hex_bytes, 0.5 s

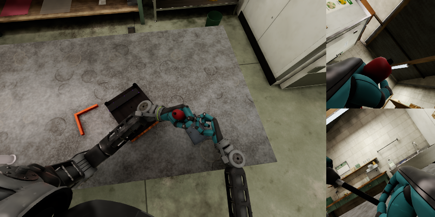R 147 607 177, -89 23 40, 31 -36 88, 0, tips 17 41 105, 19 54 107, 7 45 63, -10 43 55. L 96 445 97, 52 -21 -83, -66 51 -55, 0, tips 35 -61 104, 19 -35 71, 5 -34 70, -9 -32 64. Base. Camera 738, 0 93 36, 100 0 0

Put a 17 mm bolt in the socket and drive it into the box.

7FC7DB7F4C5A8258DAFFF800800800800800800800800800800800800800800800800800800FFF800800800800800800800800800800800800800800800
